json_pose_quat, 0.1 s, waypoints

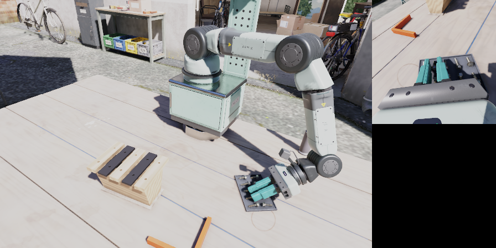R 269 330 28, 56 -66 -49, -76 -65 0, 18. Camera 817 419 596, -72 -45 -53, -55 84 2
{"arm": {"position": [0.269, 0.330, 0.028], "rotation": [0.212, 0.786, -0.360, 0.456], "gripper": 0.018}}

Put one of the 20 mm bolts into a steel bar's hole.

{"arm": {"position": [0.269, 0.330, 0.024], "rotation": [0.210, 0.788, -0.358, 0.455]}}
